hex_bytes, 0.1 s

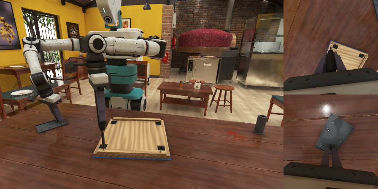R -480 420 817, 11 97 23, -90 0 44, 10. L -152 261 534, 2 100 0, -43 0 90, 30. Base. Camera 440, 0 31 95, 100 -1 0

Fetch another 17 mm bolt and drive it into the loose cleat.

800800800800800800D5F8117FB801800800800FFF800800800
